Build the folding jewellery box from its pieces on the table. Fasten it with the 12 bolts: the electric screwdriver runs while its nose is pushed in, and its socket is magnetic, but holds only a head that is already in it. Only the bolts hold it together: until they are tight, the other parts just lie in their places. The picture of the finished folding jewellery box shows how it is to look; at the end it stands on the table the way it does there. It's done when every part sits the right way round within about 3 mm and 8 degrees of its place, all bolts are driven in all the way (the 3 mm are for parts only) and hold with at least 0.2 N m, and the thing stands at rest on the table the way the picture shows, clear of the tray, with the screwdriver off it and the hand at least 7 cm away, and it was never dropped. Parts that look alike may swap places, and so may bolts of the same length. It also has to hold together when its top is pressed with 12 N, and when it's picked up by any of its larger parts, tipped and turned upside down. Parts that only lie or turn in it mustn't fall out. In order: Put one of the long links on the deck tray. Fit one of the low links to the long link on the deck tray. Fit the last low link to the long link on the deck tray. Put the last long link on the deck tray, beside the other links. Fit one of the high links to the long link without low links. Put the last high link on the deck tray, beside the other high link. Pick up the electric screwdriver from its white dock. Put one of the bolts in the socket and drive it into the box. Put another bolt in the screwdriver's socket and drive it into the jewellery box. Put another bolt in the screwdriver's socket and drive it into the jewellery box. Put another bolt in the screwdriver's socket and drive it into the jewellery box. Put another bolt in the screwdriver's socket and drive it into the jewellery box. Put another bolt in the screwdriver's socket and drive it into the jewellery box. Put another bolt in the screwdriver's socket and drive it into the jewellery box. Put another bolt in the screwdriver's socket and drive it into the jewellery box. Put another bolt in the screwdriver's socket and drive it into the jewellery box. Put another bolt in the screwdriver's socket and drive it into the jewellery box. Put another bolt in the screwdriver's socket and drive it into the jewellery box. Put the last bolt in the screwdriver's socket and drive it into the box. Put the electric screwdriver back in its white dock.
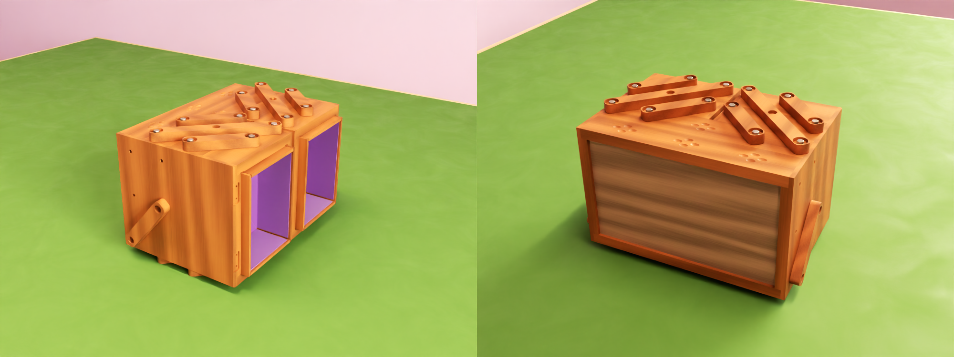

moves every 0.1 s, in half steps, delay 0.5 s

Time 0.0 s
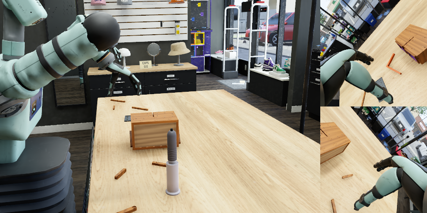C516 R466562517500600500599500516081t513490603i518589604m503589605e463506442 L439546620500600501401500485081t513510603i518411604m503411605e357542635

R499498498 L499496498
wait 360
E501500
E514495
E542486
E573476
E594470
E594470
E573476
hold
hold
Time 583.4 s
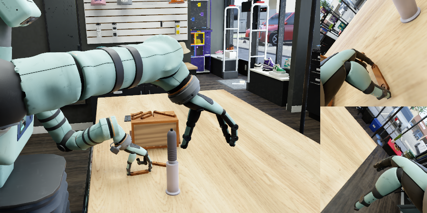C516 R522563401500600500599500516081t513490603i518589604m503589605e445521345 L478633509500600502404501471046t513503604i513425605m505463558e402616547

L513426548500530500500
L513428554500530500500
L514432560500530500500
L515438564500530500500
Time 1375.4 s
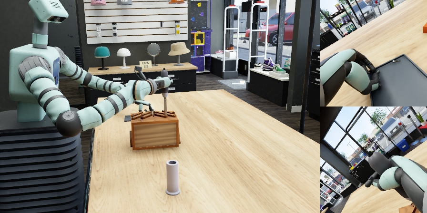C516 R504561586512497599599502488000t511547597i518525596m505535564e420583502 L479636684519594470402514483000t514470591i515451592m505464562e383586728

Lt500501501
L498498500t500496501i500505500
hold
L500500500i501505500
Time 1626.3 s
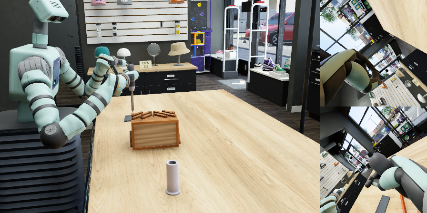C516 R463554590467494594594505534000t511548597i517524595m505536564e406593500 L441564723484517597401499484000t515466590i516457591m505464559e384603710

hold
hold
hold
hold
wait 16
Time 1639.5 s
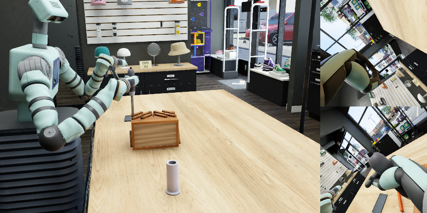C516 R463560591467496594594506534000t511548597i518524595m505536564e404595501 L441564723484517597401499484000t515466590i516457591m505464559e384603710

hold
hold
R500502498
hold
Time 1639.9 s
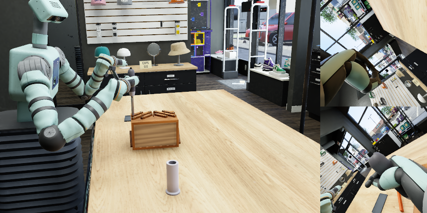C516 R463560591467496594594506534000t511548597i518524595m505536564e404596501 L441564723484517597401499484000t515466590i516457591m505464559e384603710

R498502500
hold
R498502500
hold
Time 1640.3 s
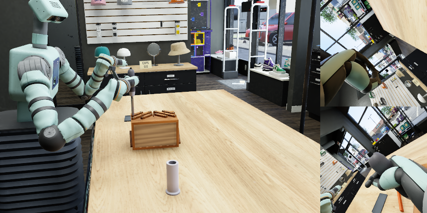C516 R463560591467496594594506534000t511548597i518524595m505536564e404596501 L441564723484517597401499484000t515466590i516457591m505464559e384603710

R500502500
hold
R498502500
hold
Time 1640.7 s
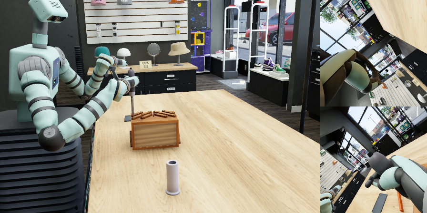C516 R463560591467496594594506534000t511548597i518524595m505536564e404596501 L441564723484517597401499484000t515466590i516457591m505464559e384603710

hold
R500504500i501494496
Rt506511494
hold
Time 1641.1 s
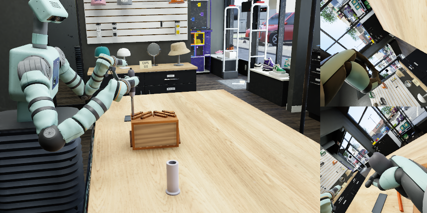C516 R463560591467496594594506534000t511548597i518524595m505536564e404596502 L441564723484517597401499484000t515466590i516457591m505464559e384603710

hold
Ri502493495
hold
Rt506510495
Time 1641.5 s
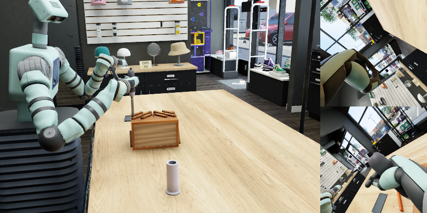C516 R463561591466496594594506534000t511548597i517525596m505535564e404596502 L441564723484517597401499484000t515466590i516457591m505464559e384603710

hold
hold
hold
hold
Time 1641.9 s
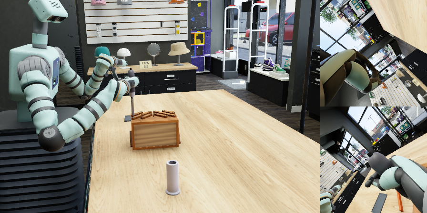C516 R463561591467496594594506534000t511548597i517525596m505535564e404596502 L440564723484517597401499484000t515466590i516457591m505464559e384603710

hold
hold
Re508434446
hold
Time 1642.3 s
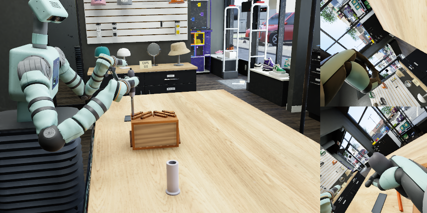C516 R463561591467496594594506533000t511548597i518525596m505535564e404596502 L440564723484517597401499484000t515466590i516457591m505464559e384603710

hold
hold
hold
hold
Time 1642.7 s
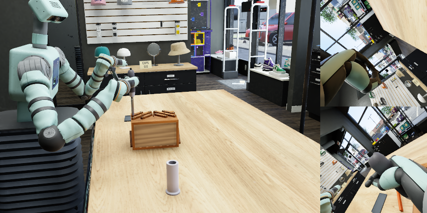C516 R463561591466496594594505534000t511548597i518525596m505535564e405590496 L440564723484517597401499484000t515466590i516457591m505464559e384603710

hold
hold
hold
Ri501493494
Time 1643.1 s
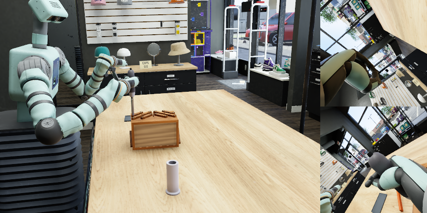C516 R463561591467496594594506534000t511548597i518525596m505535564e405587494 L440564723484517597401499484000t515466590i516457591m505464559e384603710

hold
hold
hold
hold
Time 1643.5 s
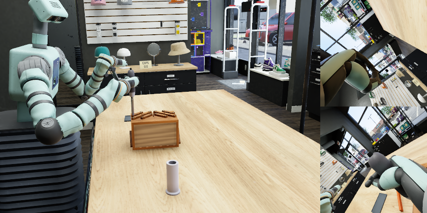C516 R463561591467496594594506534000t511548597i518525596m505535564e405587494 L440564723484517597401499484000t515466590i516457591m505464559e384603710

hold
Ri501495497
hold
Ri501494496
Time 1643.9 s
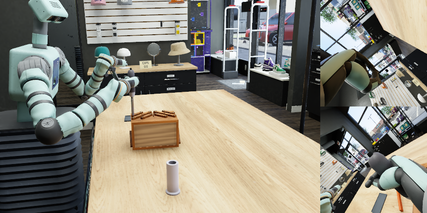C516 R463561591467496594594506534000t511548597i518524595m505536564e405587494 L440564723484517597401499484000t515466590i516457591m505464559e384603710

hold
Ri502492494
hold
hold
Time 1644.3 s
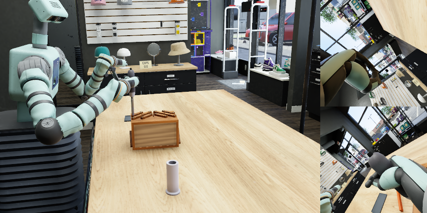C516 R463561591467496594594506534000t511548597i518524595m505536564e405587494 L440564723484517597401499484000t515466590i516457591m505464559e384603710

Ri501494496
hold
hold
Ri502493495
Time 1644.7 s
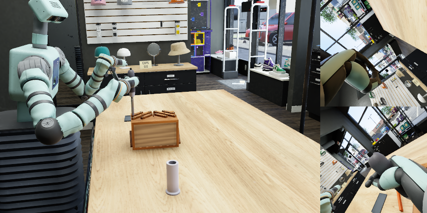C516 R463561591467496594594506534000t511548597i517524596m505535564e405587494 L440564723484517597401499484000t515466590i516457591m505464559e384603710

Ri502493494
hold
hold
Ri501495497
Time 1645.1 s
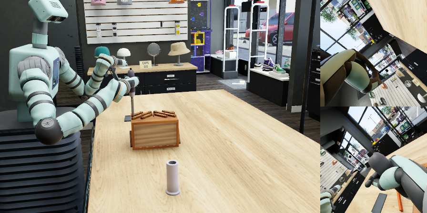C516 R463561591467496594594506534000t511548597i517525596m505535564e405587494 L440564723484517597401499484000t515466590i516457591m505464559e384603710

hold
hold
Rt507510495i502493495
hold
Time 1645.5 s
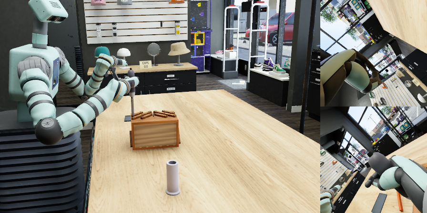C516 R463561591467496594594506534000t511548597i518523594m505536564e405587494 L440564723484517597401499484000t515466590i516457591m505464559e384603710

hold
Ri501493495
hold
Ri501494495
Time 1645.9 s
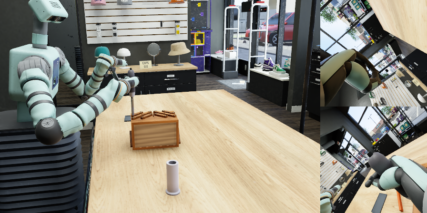C516 R463561591467496594594506534000t511548597i518525596m505536564e405587494 L440564723484517597401499484000t515466590i516457591m505464559e384603710

hold
Ri502493495
Ri501494496
hold
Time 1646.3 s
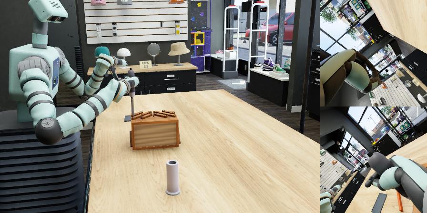C516 R463561591467496594594506534000t511548597i518524596m505535564e405587494 L440564723484517597401499484000t515466590i516457591m505464559e384603710

hold
hold
hold
hold
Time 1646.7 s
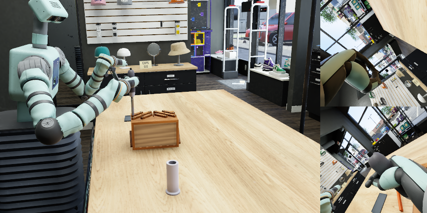C516 R463561591467496594594506534000t511548597i518524595m505535564e405587494 L440564723484517597401499484000t515466590i516457591m505464559e384603710

hold
hold
hold
hold
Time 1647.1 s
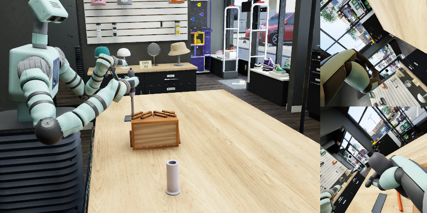C516 R463561591467496594594506534000t511548597i517524596m505535564e405587494 L440564723484517597401499484000t515466590i516457591m505464559e384603710

hold
hold
hold
hold
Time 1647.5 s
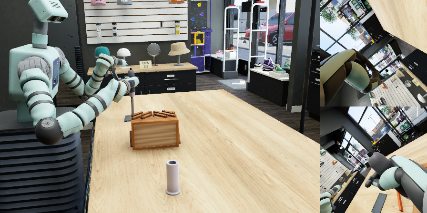C516 R463561591467496594594506534000t511548597i517524596m505535564e405587494 L440564723484517597401499484000t515466590i516457591m505464559e384603710

hold
hold
hold
hold
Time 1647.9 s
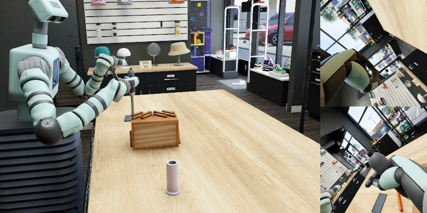C516 R463561591467496594594506534000t511548597i517524596m505535564e405587494 L440564723484517597401499484000t515466590i516457591m505464559e384603710

hold
hold
hold
hold
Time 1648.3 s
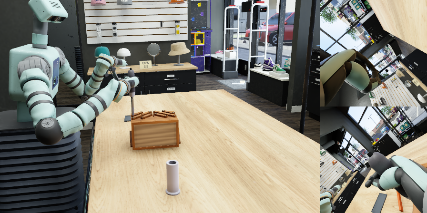C516 R463561591467496594594506534000t511548597i517524596m505535564e405587494 L440564723484517597401499484000t515466590i516457591m505464559e384603710

hold
hold
hold
hold
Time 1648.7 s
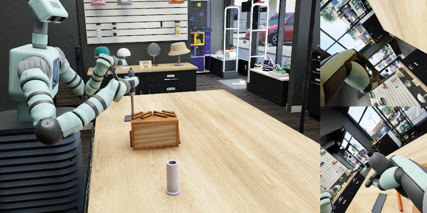C516 R463561591467496594594506534000t511548597i517524596m505535564e405587494 L440564723484517597401499484000t515466590i516457591m505464559e384603710

hold
hold
hold
hold
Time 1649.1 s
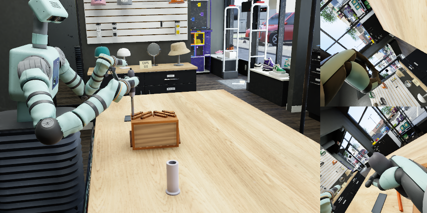C516 R463561591467496594594506534000t511548597i517524596m505535564e405587494 L440564723484517597401499484000t515466590i516457591m505464559e384603710

hold
hold
hold
Ri502493495
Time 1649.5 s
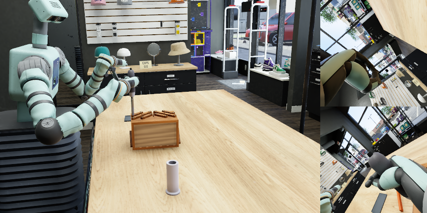C516 R463561591467496594594506534000t511548597i517524596m505535564e405587494 L440564723484517597401499484000t515466590i516457591m505464559e384603710

hold
hold
Ri501494495
hold
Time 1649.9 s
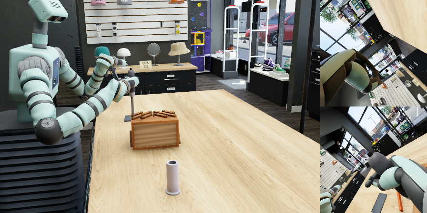C516 R463561591467496594594506534000t511548597i517524596m505535564e405587494 L440564723484517597401499484000t515466590i516457591m505464559e384603710

Rt506511494
hold
R498492498i501495497
R498478498
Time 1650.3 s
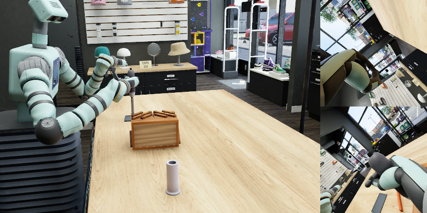C516 R463561591467496594594506534000t511548597i518524596m505535564e405587494 L440564723484517597401499484000t515466590i516457591m505464559e384603710

R506470483502504502500
R516466461502512500500t507510495i502493495
R526474442502518500500 L496496501
R533482426502520500500
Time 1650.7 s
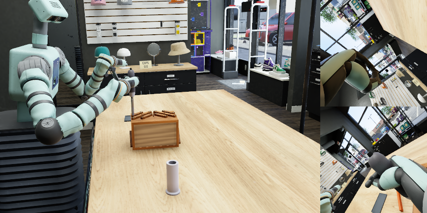C516 R463561591467496594594506534000t511548597i518524595m505536564e405586494 L440564723484517597401499484000t515466590i516457591m505464559e384603710

R538490417500522498500
R540494415500524498500
R538496415500524500500
R536496416500524500500
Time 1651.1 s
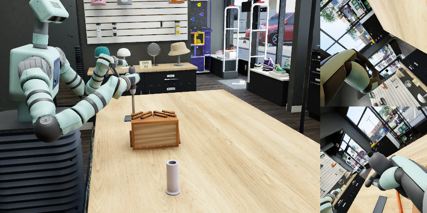C516 R466555585472495596596506528000t511548597i518525596m505536564e403582490 L441564723484517597401499484000t515466590i516457591m505464559e384603710

R536494416500524500500
R536494418500524500500
R538494417500524500500
R538496417500524498500
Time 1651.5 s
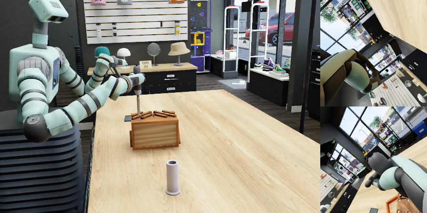C516 R474554569487494599599505513000t511548597i518524596m505536564e397582488 L441564723484516597401499484000t515466590i516457591m505464559e384603710

R539496419500524498500
R539496419500524500500
R536496418500524500500
R536498418500524500500
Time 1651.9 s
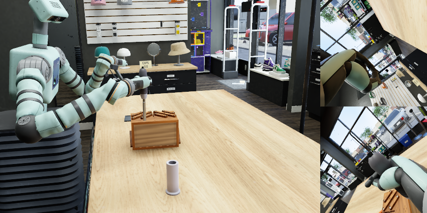C516 R485553548507494600600506493000t511548597i518524596m505536564e392581486 L441564723484516597401499484000t515466590i516457591m505464559e384603710

R537498420498524500500
R537498420498524500500
R536498418500524500500
R538502415500524500500
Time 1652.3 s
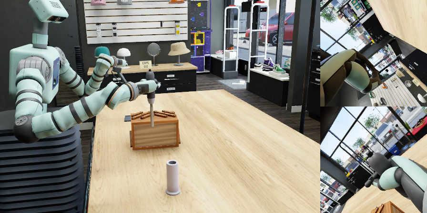C516 R494553529524493597597505476000t511548597i518524596m505536564e392581486 L441564723484516597401499484000t515466590i516457591m505464559e384603710

R536508418500524500500
R535510420498524500500
R530518431498522500500
R522526446500516500500
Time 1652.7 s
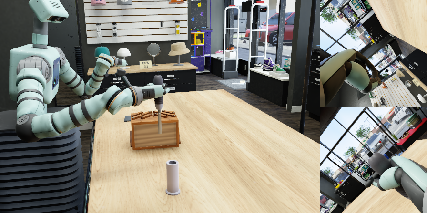C516 R503554510540493591592505460000t511548597i518524596m505536564e395580486 L441564723484516597401499484000t515466590i516457591m505464559e384603710

R513528468500510500500
R504528489498506502500
R500518500
hold
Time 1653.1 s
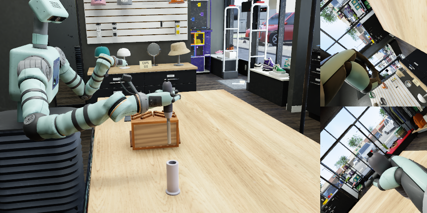C516 R512557491555493584584505446000t511548597i518524596m505536564e401580488 L441564723484516597401499484000t515466590i516457591m505464559e384603710

hold
hold
hold
hold
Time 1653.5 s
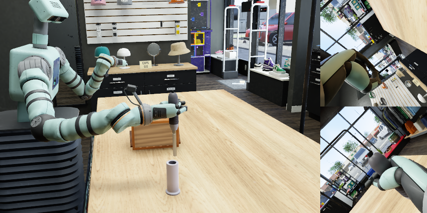C516 R515564485560493580580506441000t511548597i518524596m505536564e403583491 L441564723484516597401499484000t515466590i516457591m505464559e384603710

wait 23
R495504505498500502500
R495516505497500505500e493498495
R495526505497500505500
R496534503
R498540502
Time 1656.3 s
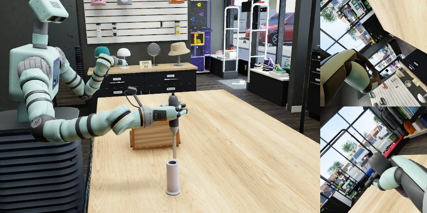C516 R515564485560493580580506440000t511548597i518524596m505536564e403583491 L441564723484516597401499484000t515466590i516457591m505464559e384603710

R498540502
R496540503
R497540505
R497540505
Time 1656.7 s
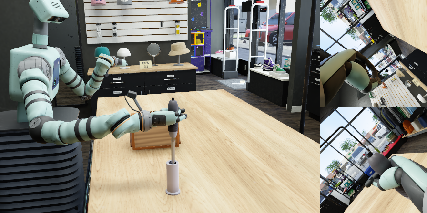C516 R515571486560496580580507440000t511548597i518524596m505536564e402584491 L441564723484516597401499484000t515466590i516457591m505464559e384603710

R496538503
R496532501
R498522500498500502500
R498510502
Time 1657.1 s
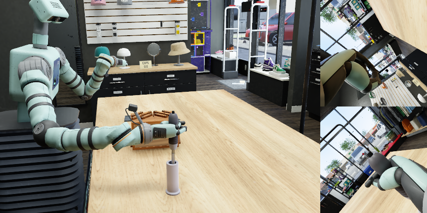C516 R515582486560496580580507440000t511548597i518524596m505536564e403590495 L441564723484516597401499484000t515466590i516457591m505464559e384603710

hold
hold
hold
hold
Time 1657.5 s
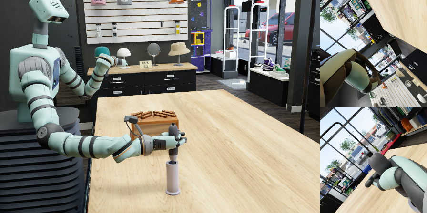C516 R515590486560496580580508440000t511548597i518524596m505536564e404593499 L441564723484516597401499484000t515466590i516457591m505464559e384603710

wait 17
Rt508511494
hold
R498496500i501494495
R500500498
R500502500i501494496
R498502502i501495497
R496506501
